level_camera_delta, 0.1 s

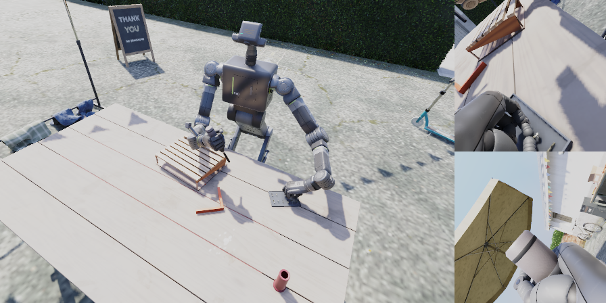R 31 624 869, 85 -52 6, -2 -15 -99, 0, tips 36 63 103, 20 35 72, 5 35 74, -9 29 69, -20 28 68. L 370 944 775, -5 100 2, 94 5 -35, 0, tips 18 -41 105, 20 -54 107, 6 -45 63, -10 -43 56, -22 -42 51. Base. Camera 948, 3 65 76, 100 -5 0

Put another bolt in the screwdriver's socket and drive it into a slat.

R500499501500500501500t498511493i502510483m500505477r498513480l499512480 L495476502506495501500t500497499i501505498m500501501r500500500l500500500 B500500500
